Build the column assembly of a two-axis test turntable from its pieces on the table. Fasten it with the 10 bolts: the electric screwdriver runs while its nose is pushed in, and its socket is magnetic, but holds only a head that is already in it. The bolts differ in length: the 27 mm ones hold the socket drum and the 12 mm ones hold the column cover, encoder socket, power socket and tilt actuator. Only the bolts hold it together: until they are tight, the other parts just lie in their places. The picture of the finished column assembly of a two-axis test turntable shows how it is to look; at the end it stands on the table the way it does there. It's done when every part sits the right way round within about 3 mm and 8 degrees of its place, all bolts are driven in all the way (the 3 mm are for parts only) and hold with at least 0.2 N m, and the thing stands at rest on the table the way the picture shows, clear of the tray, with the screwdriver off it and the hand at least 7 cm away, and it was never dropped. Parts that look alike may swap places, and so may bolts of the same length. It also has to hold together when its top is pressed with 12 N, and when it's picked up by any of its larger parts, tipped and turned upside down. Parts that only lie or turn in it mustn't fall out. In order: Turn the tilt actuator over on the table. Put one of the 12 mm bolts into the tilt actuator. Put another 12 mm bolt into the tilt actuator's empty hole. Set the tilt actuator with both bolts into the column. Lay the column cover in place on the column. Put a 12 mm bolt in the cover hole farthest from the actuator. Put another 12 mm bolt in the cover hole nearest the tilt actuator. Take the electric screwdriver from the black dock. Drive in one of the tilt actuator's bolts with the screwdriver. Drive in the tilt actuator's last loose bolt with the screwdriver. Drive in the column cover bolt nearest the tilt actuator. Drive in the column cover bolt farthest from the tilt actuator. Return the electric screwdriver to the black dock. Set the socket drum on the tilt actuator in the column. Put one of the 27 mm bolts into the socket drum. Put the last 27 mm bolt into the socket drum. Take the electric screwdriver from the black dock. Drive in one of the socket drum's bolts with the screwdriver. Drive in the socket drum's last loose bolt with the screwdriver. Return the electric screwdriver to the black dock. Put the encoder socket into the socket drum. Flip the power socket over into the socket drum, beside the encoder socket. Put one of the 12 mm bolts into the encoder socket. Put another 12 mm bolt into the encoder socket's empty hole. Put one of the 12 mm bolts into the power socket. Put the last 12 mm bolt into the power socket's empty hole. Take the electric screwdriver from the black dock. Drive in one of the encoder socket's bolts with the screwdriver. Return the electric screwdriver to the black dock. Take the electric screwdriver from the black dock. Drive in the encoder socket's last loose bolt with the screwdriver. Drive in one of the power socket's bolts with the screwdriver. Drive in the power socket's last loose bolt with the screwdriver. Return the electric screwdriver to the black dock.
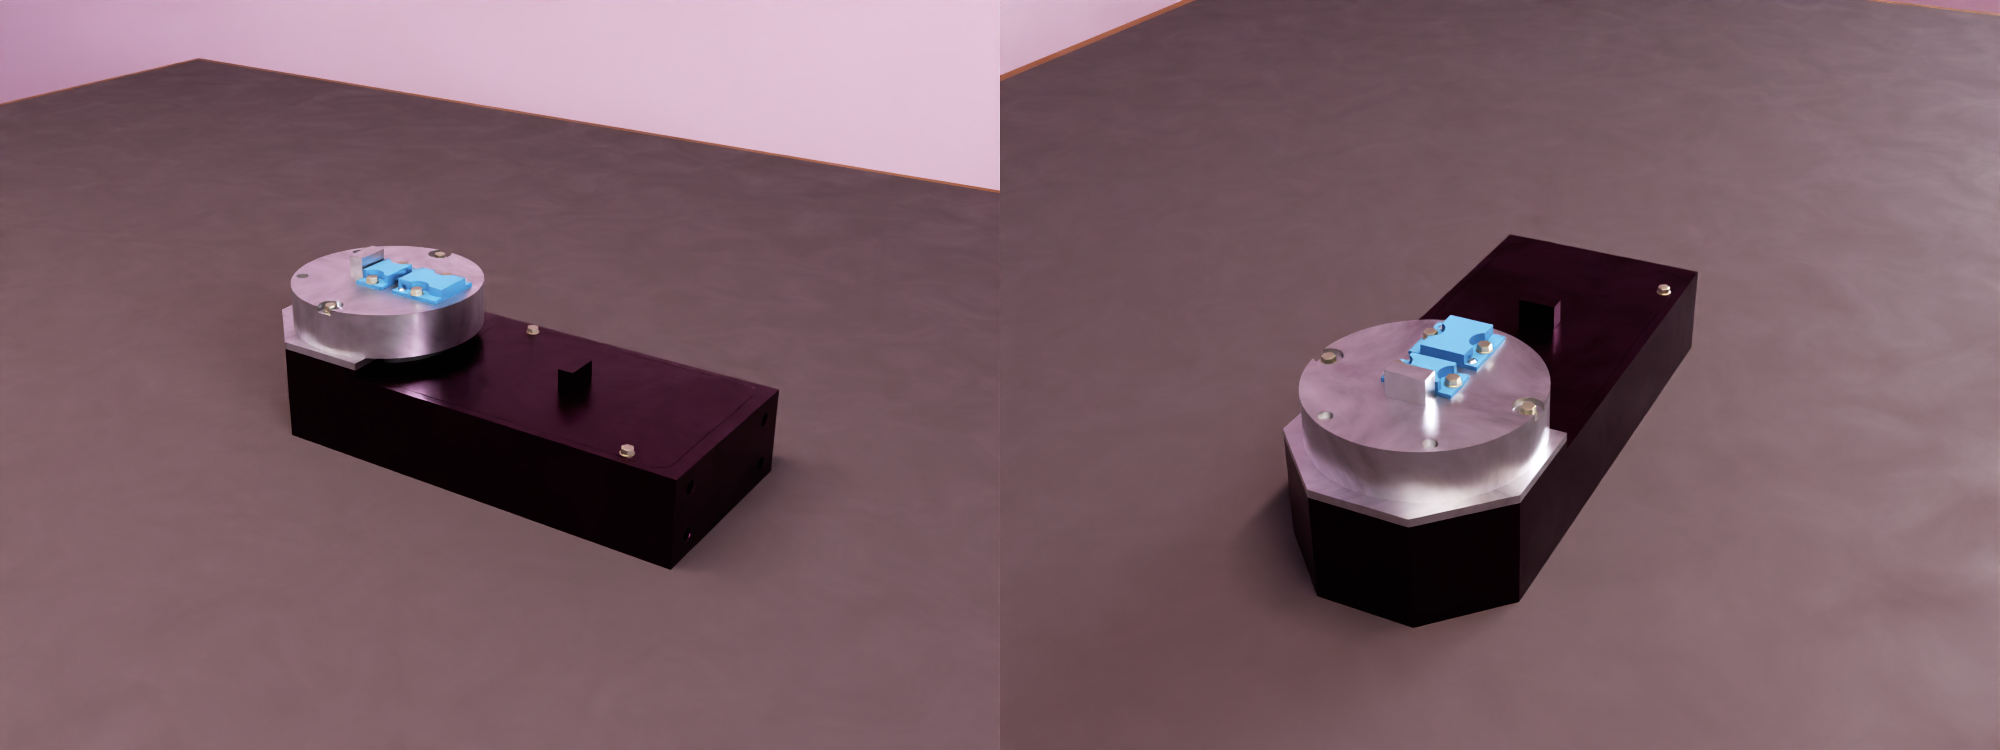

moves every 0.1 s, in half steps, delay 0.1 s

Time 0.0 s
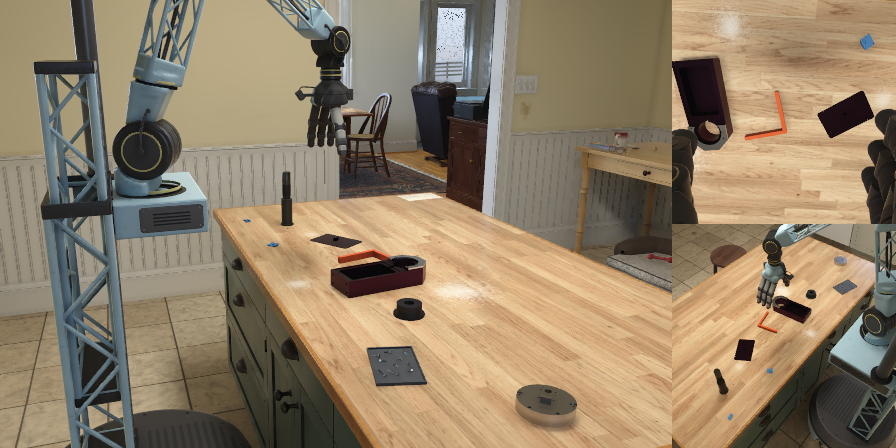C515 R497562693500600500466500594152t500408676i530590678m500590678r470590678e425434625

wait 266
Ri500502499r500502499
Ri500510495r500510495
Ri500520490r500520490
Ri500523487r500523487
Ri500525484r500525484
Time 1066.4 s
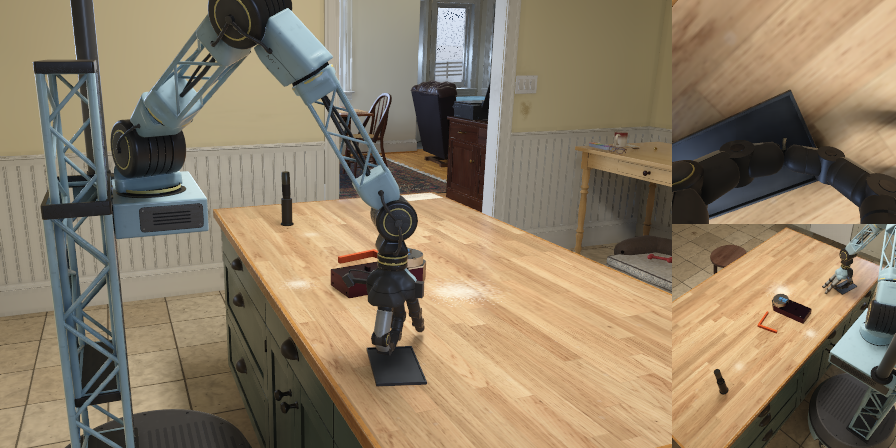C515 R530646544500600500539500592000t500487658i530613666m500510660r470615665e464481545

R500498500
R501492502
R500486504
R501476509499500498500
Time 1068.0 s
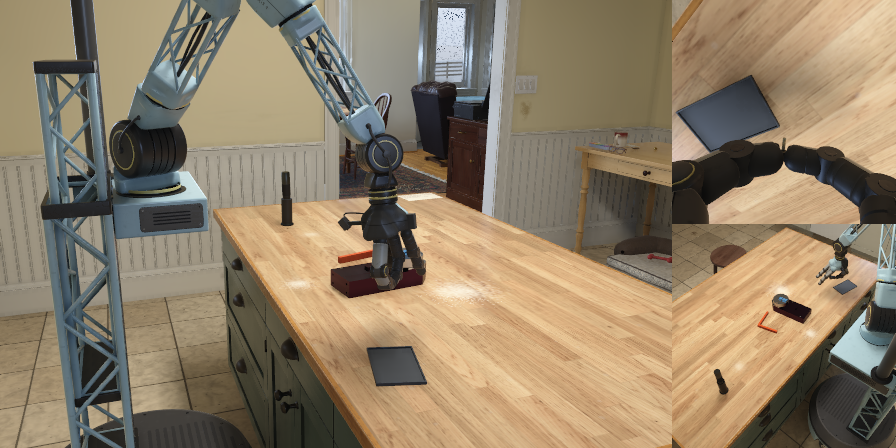C515 R531617560512599488541506591000t500487658i530613666m500510660r470615665e455457569

R504452533494500494500
R504452533494502494500
R502454534494502494500
R504458540493502493500
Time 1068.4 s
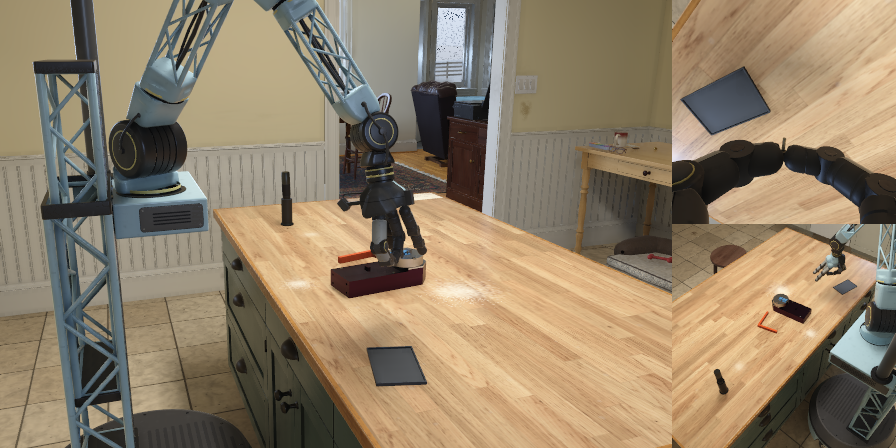C515 R532607567516597484542508591000t500487658i530613666m500510660r470615665e450449579

R504464549492502491500e480474555
R505472565488502488500e484478557
R506478574486502485500e491482557
R506488578486502485500e499488552
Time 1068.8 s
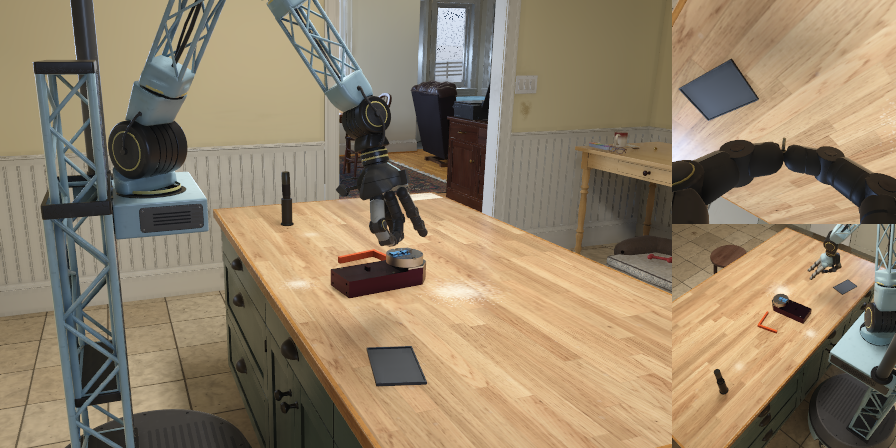C515 R533599578523594477544511589000t500487658i530613666m500510660r470615665e445444591

R506494574486504485500e507494542
R506496574486504485500e511500538
R505494581485504483500t500501499
R506494586484504482500
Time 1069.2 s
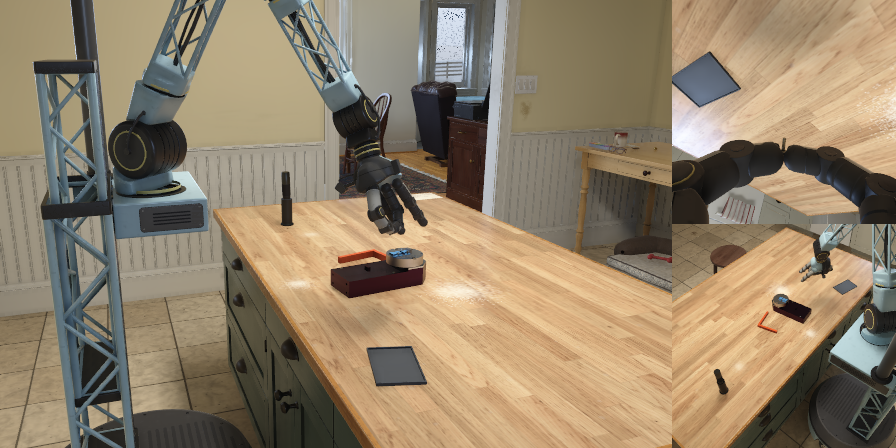C515 R535598594533588467547515587000t500487658i530613666m500510660r470615665e446442600

R510494592484506482500e529510555
R513496598483506480500
R512500599481506481500
R508506596481506481500
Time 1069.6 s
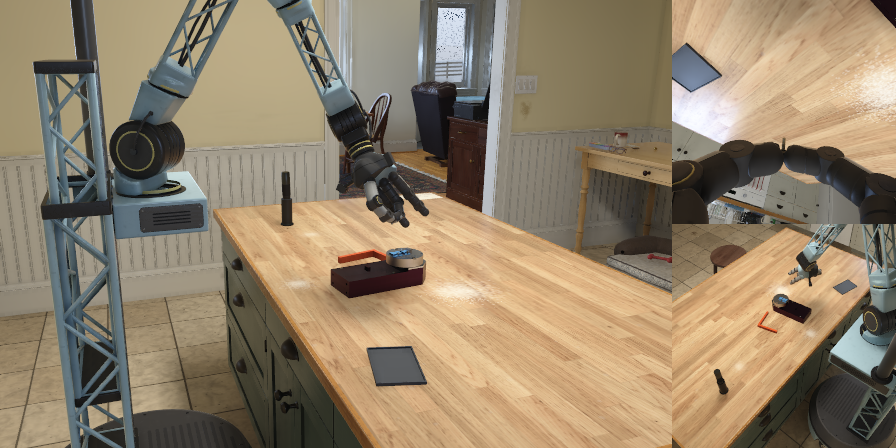C515 R537596613543579455553518583000t500487658i530613666m500510660r470615665e452444612

R505514584484506482500
R505522572488506484500m500498499
R506530562489506486500e559546550
R507538557488504488500
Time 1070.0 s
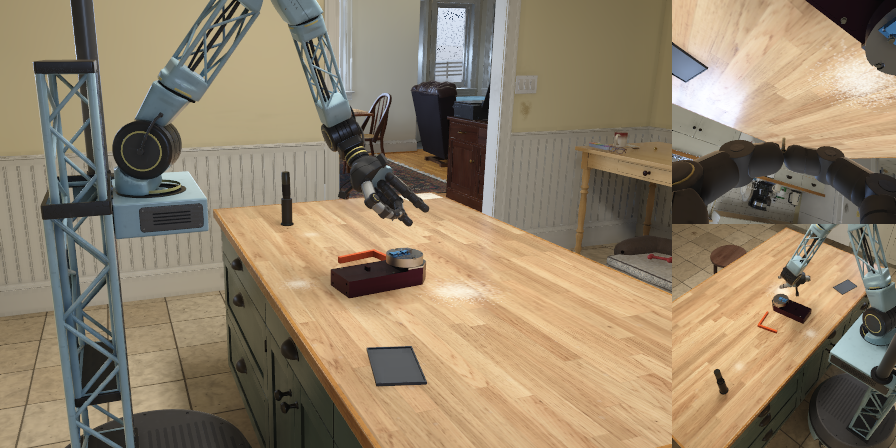C515 R538599631550568446559519578000t500487658i530613666m500510660r470615665e463451625

R505544551489504490500
R503546550491504489500
R503546550491504489500
R503548550491504489500
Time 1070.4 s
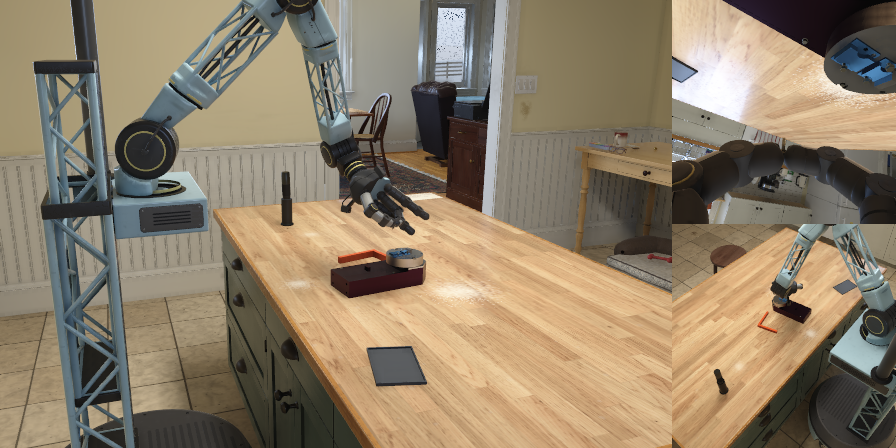C515 R539608642553560439564520575000t500487658i530613666m500510660r470615665e475462637

R502548548492502491500
R502546546494502490500e539562551
R503540536495502491500
R503536528494502494500
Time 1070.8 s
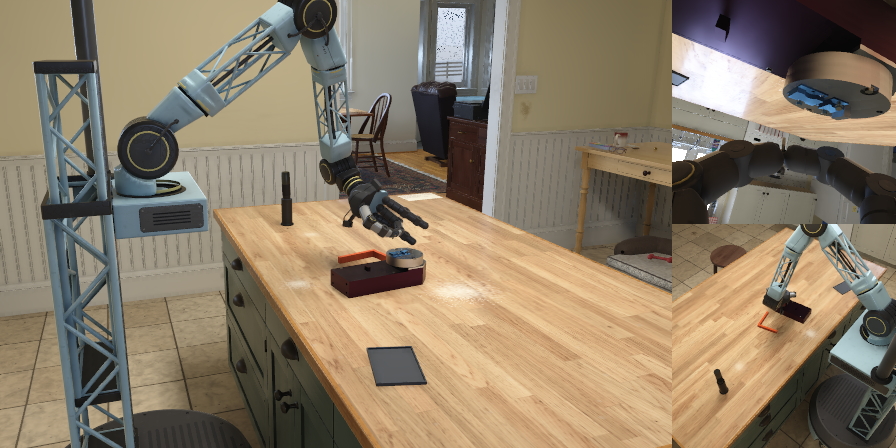C515 R540618651555552435567519572000t500487658i530613666m500510660r470615665e484475649

R503524520495500496500
R500516512498500497500
R501508502
hold
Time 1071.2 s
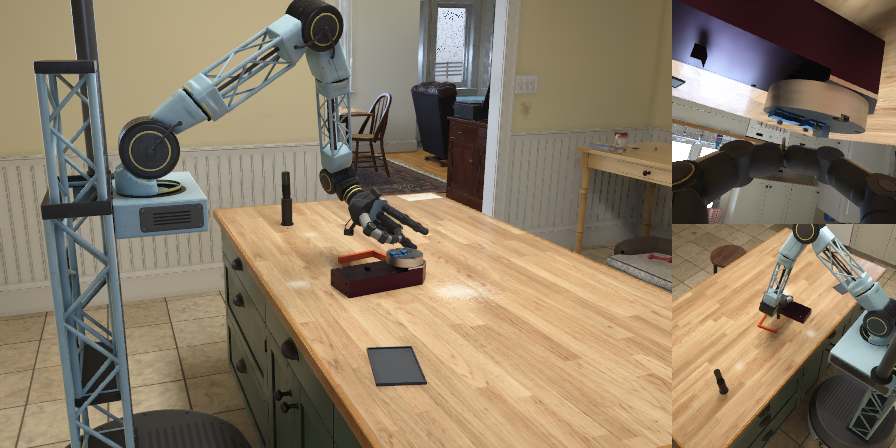C515 R541623655556549433568519571000t500487658i530613666m500510660r470615665e488483655

hold
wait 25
R498502501
R500506500
R500512500
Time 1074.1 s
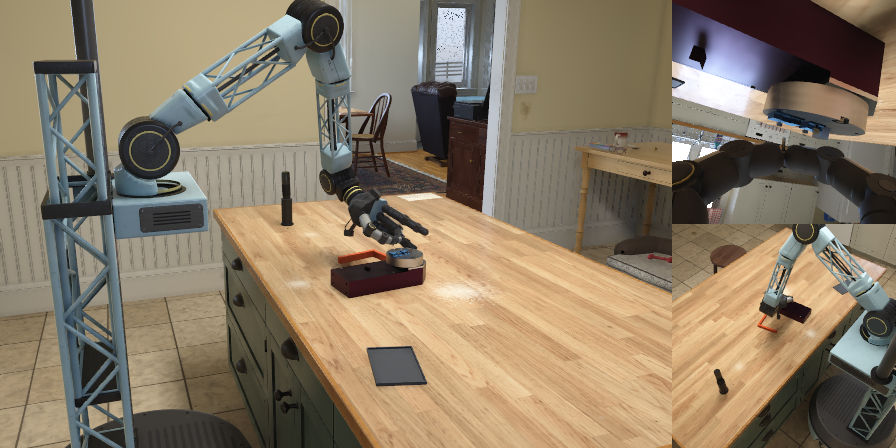C515 R541623655556549433568519571000t500487658i530613666m500510660r470615665e488483656

R502516499
R500516500
R500512500
R500508500
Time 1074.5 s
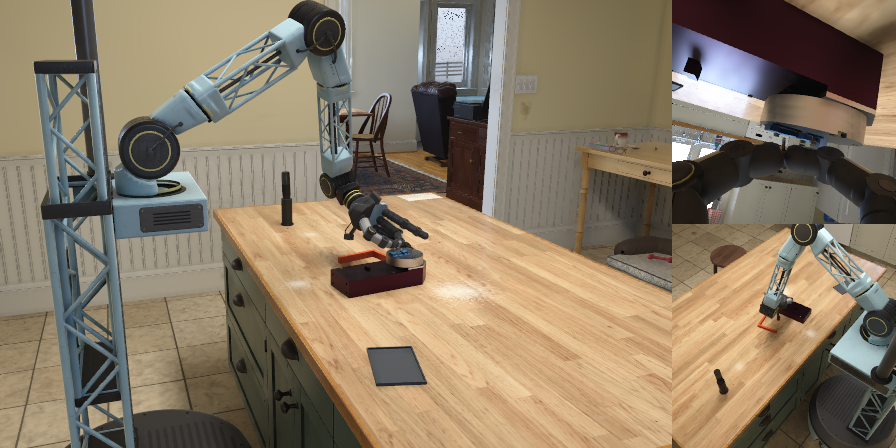C515 R541626655556549433568519571000t500487658i530613666m500510660r470615665e489486657

hold
R500504500
hold
hold
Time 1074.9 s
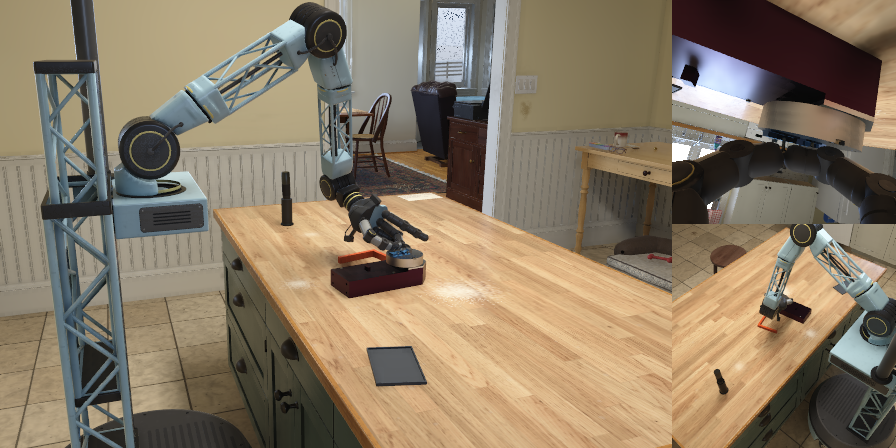C515 R541627655556549433568519571000t500487658i530613666m500510660r470615665e490487657

R499502498
hold
R502502499
Rt500502499
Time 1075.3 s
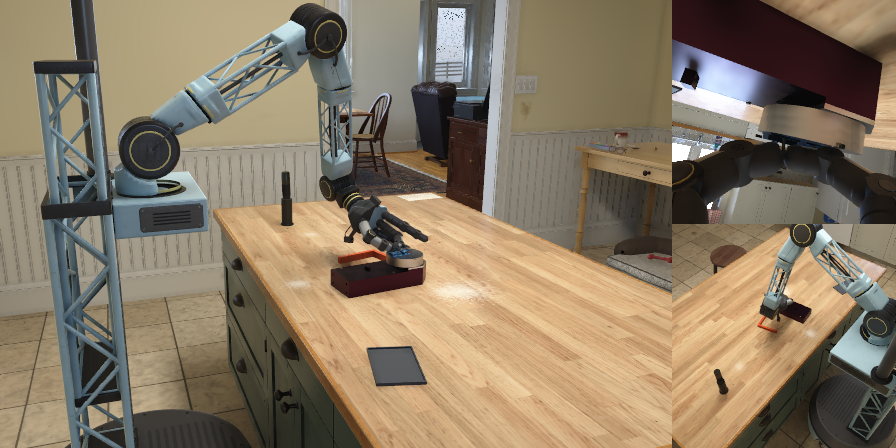C515 R541628655556549433568519571000t500487658i530613666m500510660r470615665e490487657

hold
hold
hold
hold
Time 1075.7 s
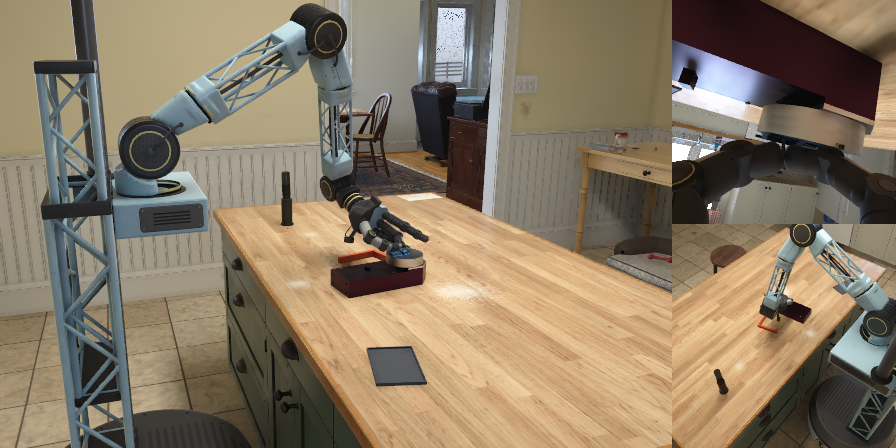C515 R541628655556549433568519571000t500488658i530613666m500510660r470615665e490487657

hold
hold
hold
R500498500i500501500
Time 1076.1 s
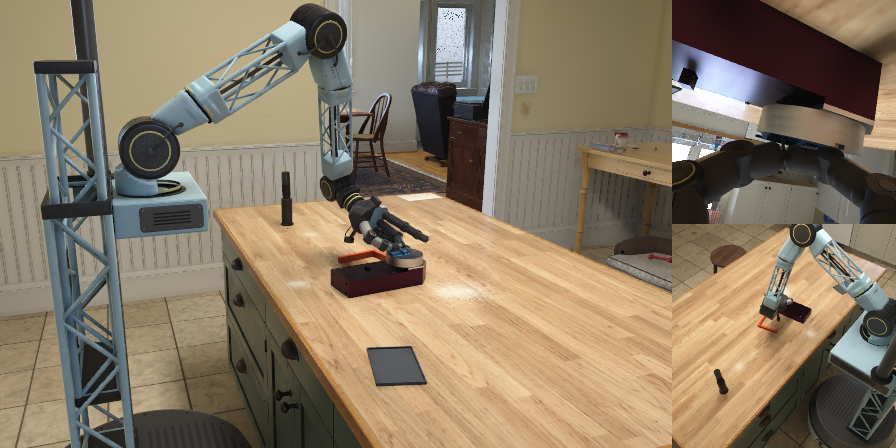C515 R541628655556549433568519571000t500488658i530613666m500510660r470615665e490487657

R502494499i500501499
R500490500i500502499r500504497
R499486498m500499499
R499486498i500502498r500504496
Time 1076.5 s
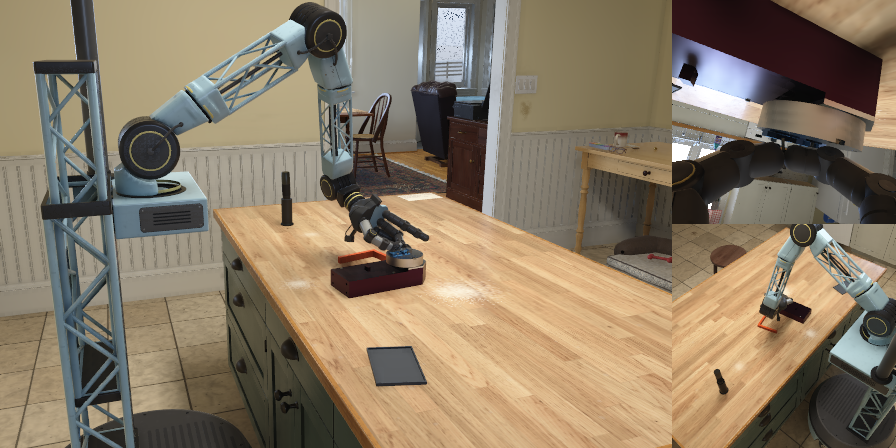C515 R541627655556549433568519571000t500488658i530614666m500510660r470615665e489486657

R499488498i500501499
Rt500501500i500502499r500502498e502498492
Ri500502499
R500500500
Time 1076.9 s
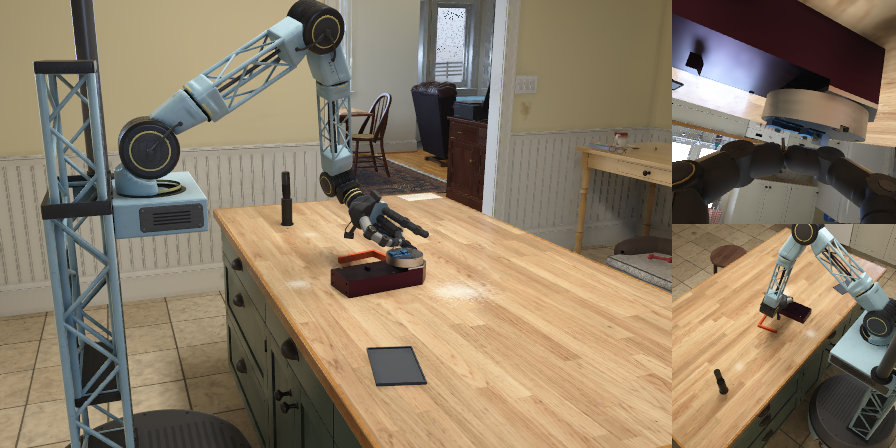C515 R541624655556549433568519571000t500488658i530616664m500510660r470615665e489485656

Ri500503498
Rr500505496
hold
hold
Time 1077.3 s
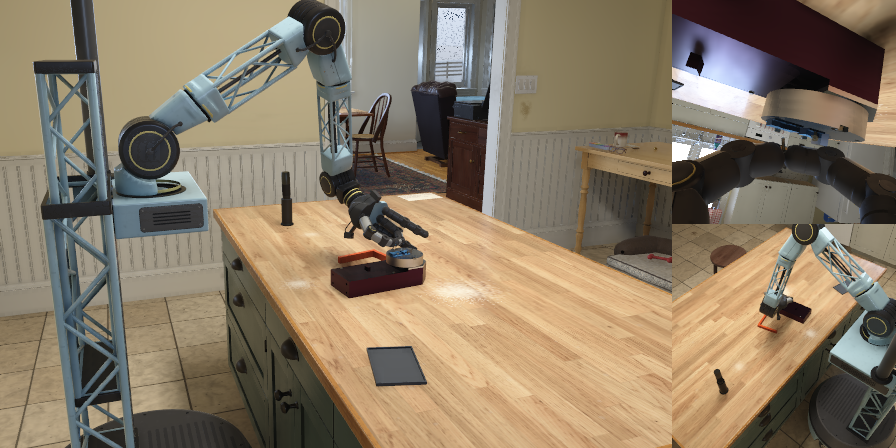C515 R541624655556549433568519571000t500488658i530618663m500510660r470616665e489485655

Ri500499500
hold
Ri500498502
Ri500499501
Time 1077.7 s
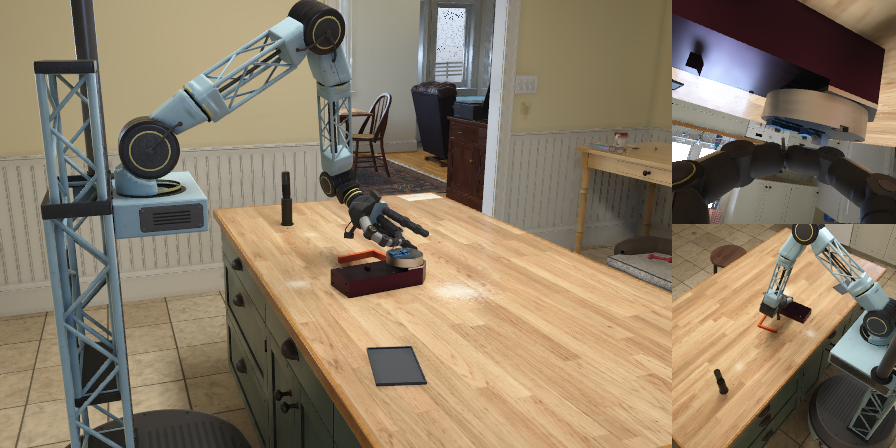C515 R541624655556549433568519571000t500488658i530618662m500510660r470619662e489485655

Rm500499500
Ri500499500
hold
hold
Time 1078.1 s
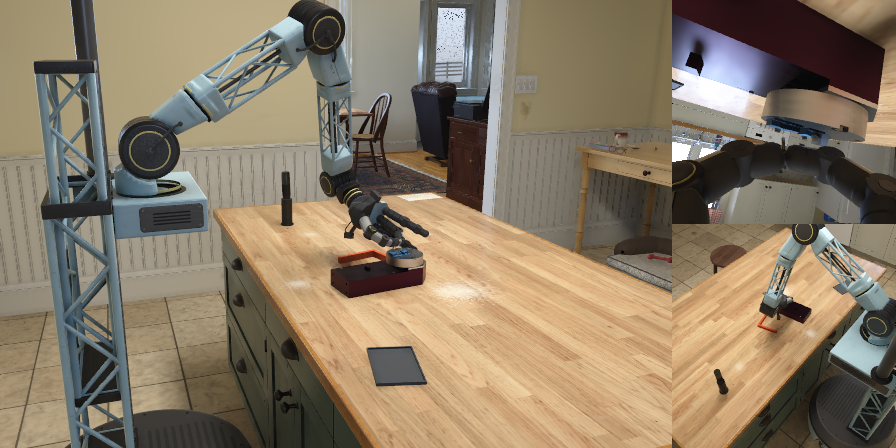C515 R541624655556549433568519571000t500488658i530617663m500510660r470619662e489485655

hold
hold
Rm500498499
hold
hold
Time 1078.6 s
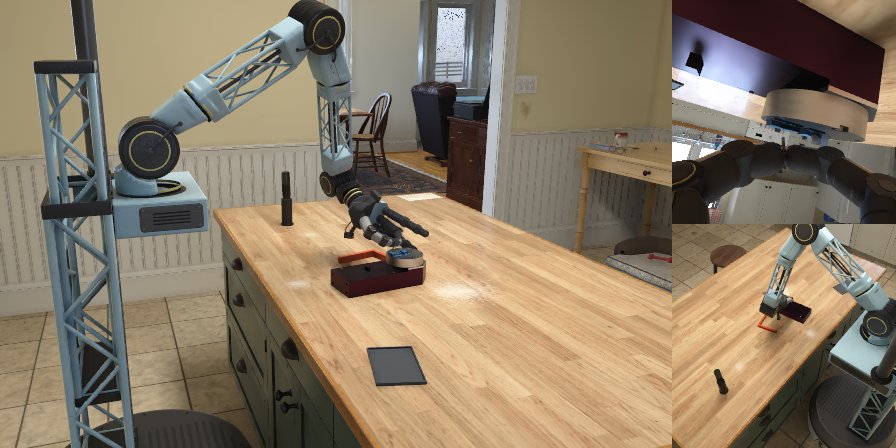C515 R541624655556549433568519571000t500488658i530618662m500510660r470619662e489485655

hold
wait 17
Rt500501499
hold
hold
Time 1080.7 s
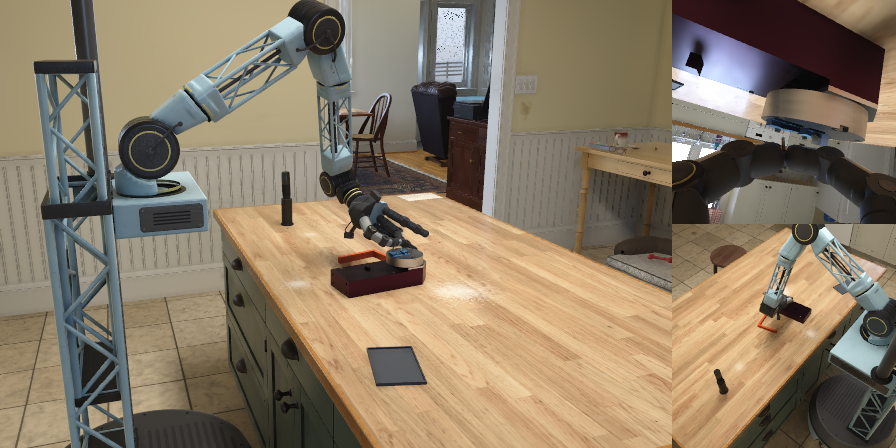C515 R541624655556549433568519571000t500488658i530618662m500510660r470619662e489485655

hold
hold
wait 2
R500496500
R501490497
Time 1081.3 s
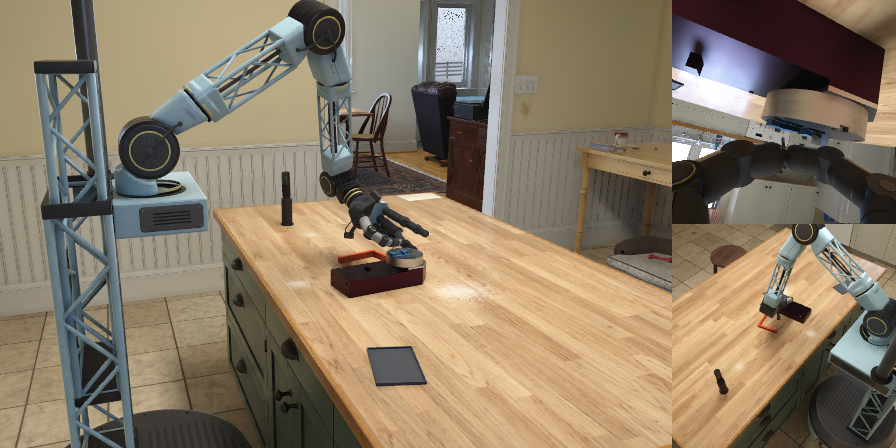C515 R541624655556549433568519571000t500488658i530618662m500510660r470619662e489485655

R500482493501504502500
R499472484504506502500
R499464472505508504500
R496458460508512505500
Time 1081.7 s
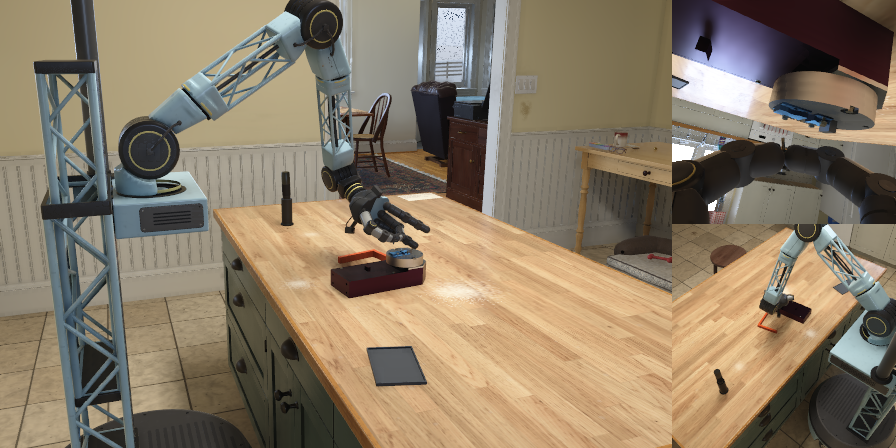C515 R541620652554551433570519569000t500488658i530618662m500510660r470619662e487481653

R497456453510514508500
R498456447510516508500
R499456444510518508500e476454438
R500456446511518510500
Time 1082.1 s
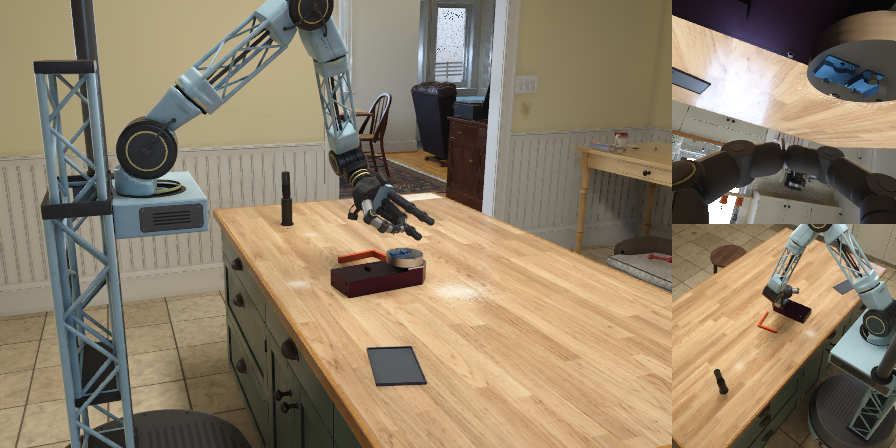C515 R540611642544558431576518563000t500488658i530618662m500510660r470619662e482471643

R499452444511518510500
R496452444510518508500
R497456441510518508500
R498460436512520509500
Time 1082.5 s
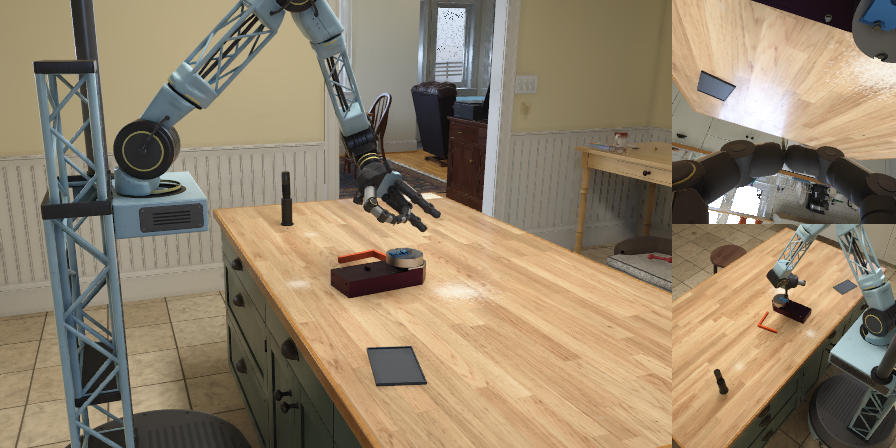C515 R539601630531565431582519555000t500488658i530618662m500510660r470619662e475462631

R497470427514522508500e471470438
R496482418519526507500
R497492408520530506500
R499496400522532505500
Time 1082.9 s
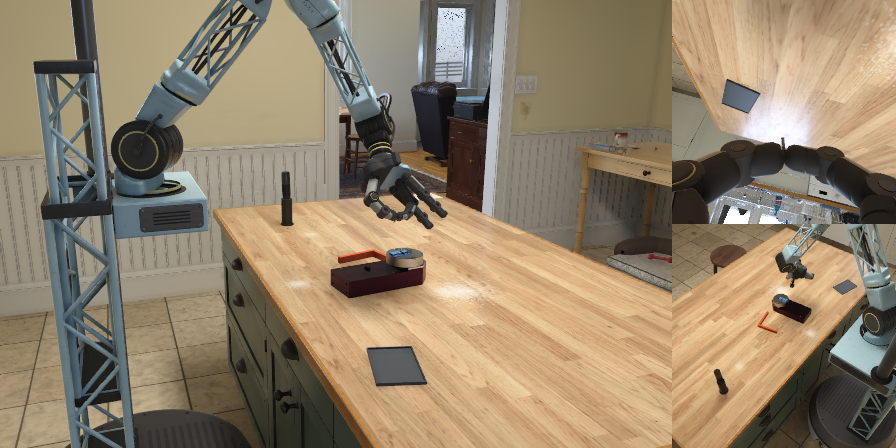C515 R538596614516574435589518542000t500488658i530618662m500510660r470619662e469455619

R497502396524532504500e482492424
R494504395525532503500
R493502397524534501500
R493500397525534499500
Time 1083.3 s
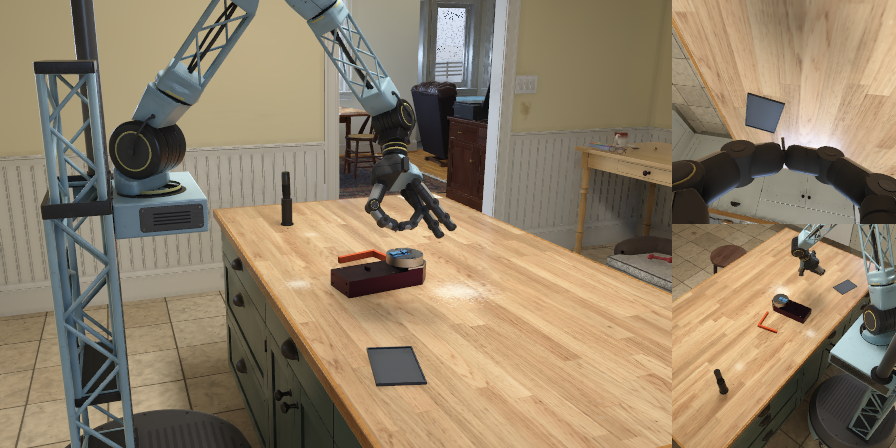C515 R537597593500585447596515523000t500488658i530618662m500510660r470619662e465453604

R493502394525534499500e477500420
R493504394526534496500
R495508400525532494500
R494510407520530495500
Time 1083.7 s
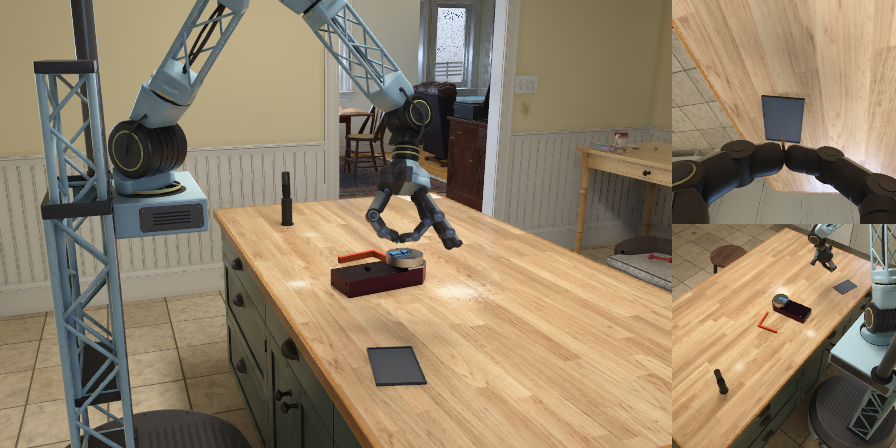C515 R535598571490593465599511501000t500488658i530618662m500510660r470619662e460453588

R496520418517526494500e488518435
R496532432515522493500
R495540447510518494500
R494544459509514495500
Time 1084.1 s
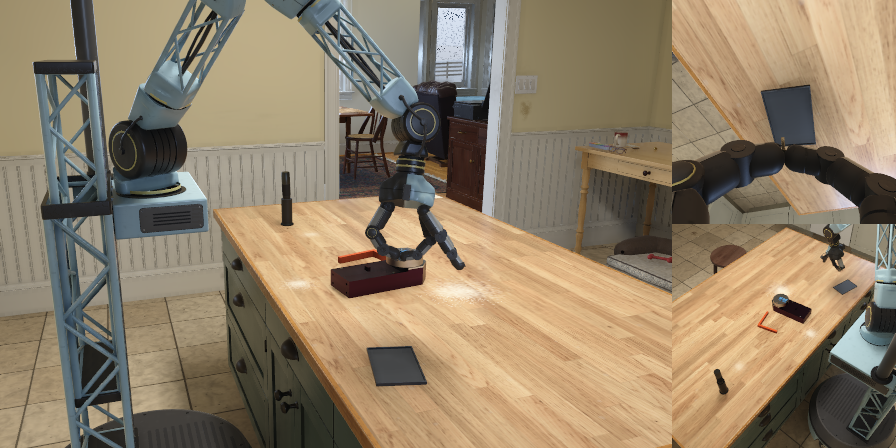C515 R534603555489597478598508484000t500488658i530618662m500510660r470619662e458456575

R494548464509512495500
R495548461507512493500
R497546462506512494500
R499546463506514494500e504528457
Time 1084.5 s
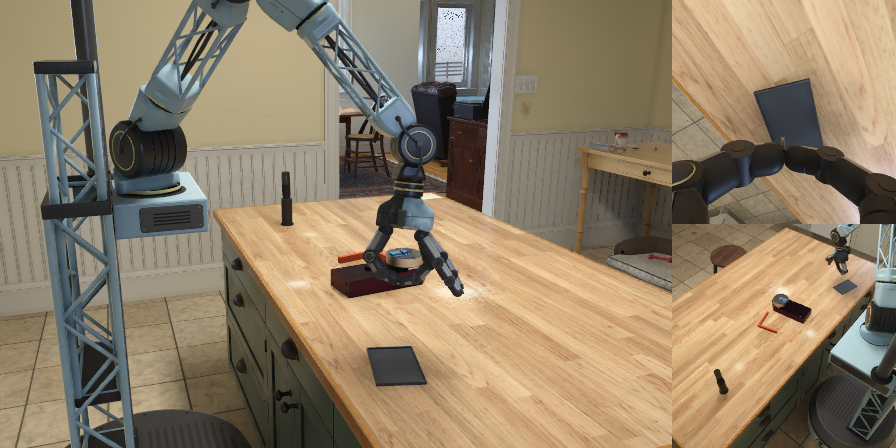C515 R533613547491598485597505475000t500488658i530618662m500510660r470619662e459461567

R496546463507514493500
R495548461507512493500
R497548464507512493500
R500550465506512494500
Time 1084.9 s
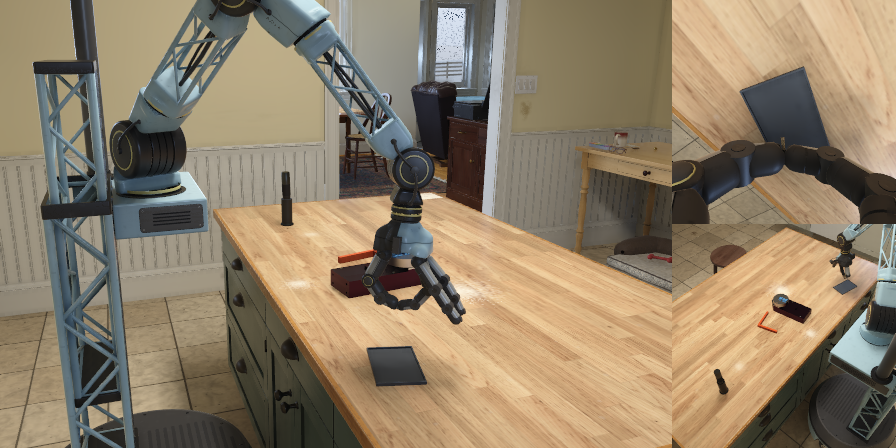C515 R532623540493599490594503466000t500488658i530618662m500510660r470619662e460468558

R497550462506512494500
R496548463506512494500
R498548466507512493500
R497548469506512494500
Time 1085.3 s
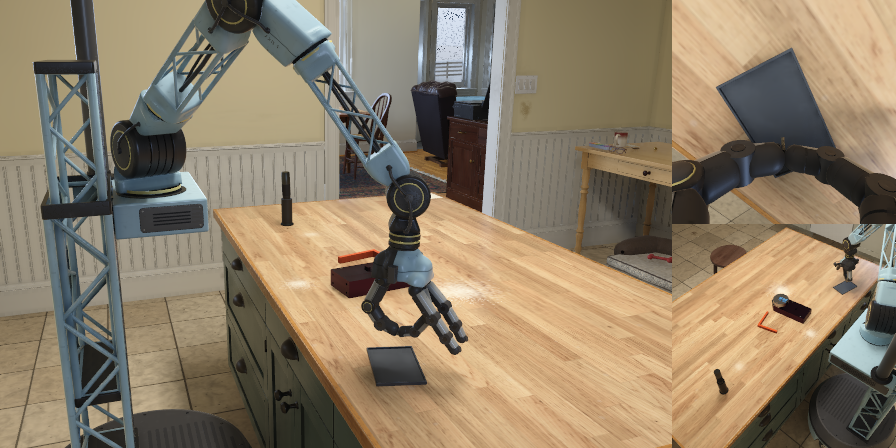C515 R532634532496600496591501458000t500488658i530618662m500510660r470619662e462475550

R497544472506510494500
R496538482504506495500
R497530488502504496500e500522477
R500520496
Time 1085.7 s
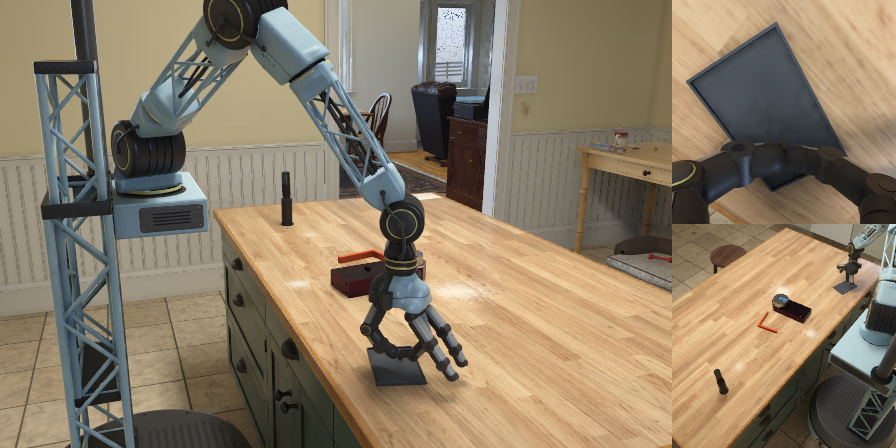C515 R532643527500600500588500452000t500488658i530618662m500510660r470619662e462482543

R499512498
hold
hold
hold
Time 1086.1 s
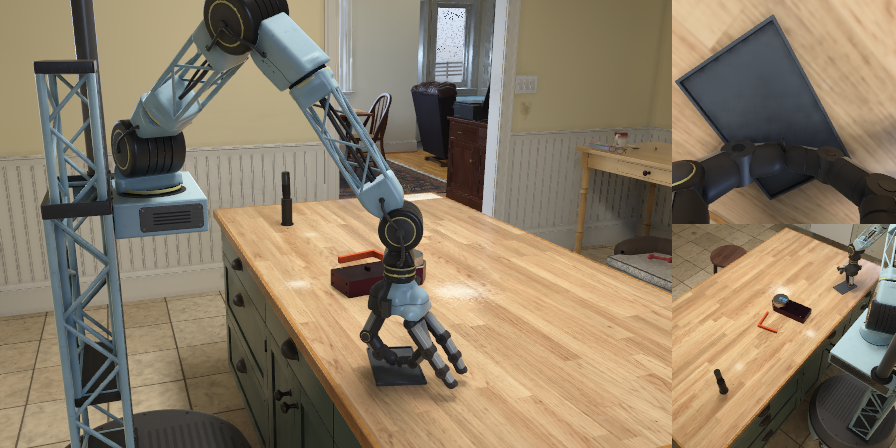C515 R531645527500600500588500452000t500488658i530618662m500510660r470619662e463484541

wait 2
R500502500
R500504500
R500508500
R500508500
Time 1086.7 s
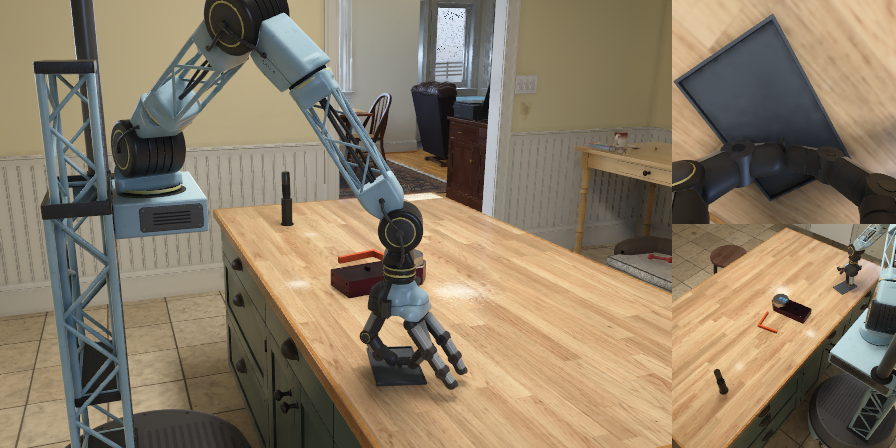C515 R531646527500600500588500452000t500488658i530618662m500510660r470619662e463484541

R500506500
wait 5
R498500501
R498502501
R500504500
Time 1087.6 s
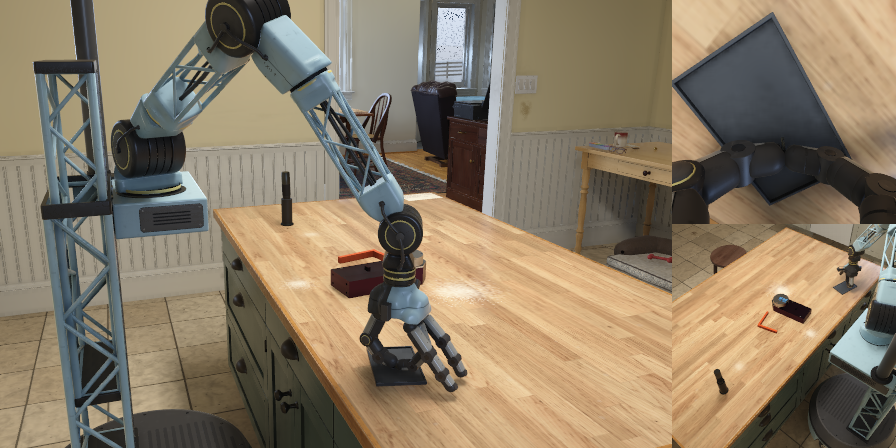C515 R531647527500600500588500452000t500488658i530618662m500510660r470619662e463485541

hold
R500502500
R498502501
hold
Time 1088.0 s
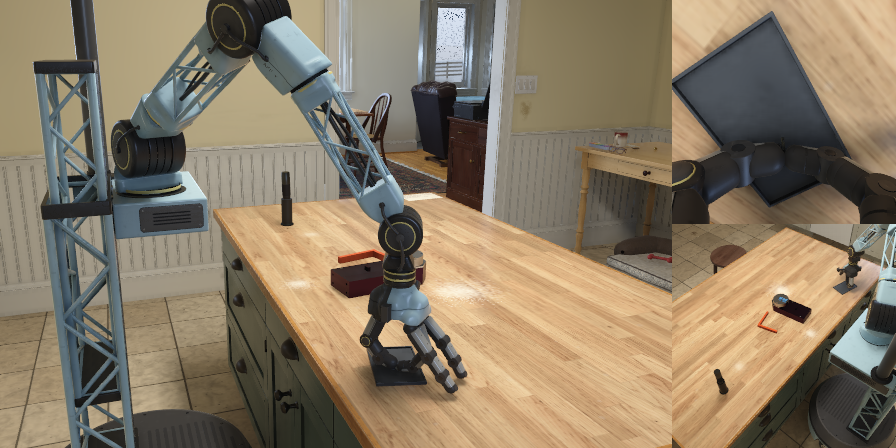C515 R531648527500600500588500452000t500488658i530618662m500510660r470619662e464486541

hold
R500500500
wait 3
Rm500499499
Rt500501500m500499500r500501500
Rt500499500m500501500r500501500
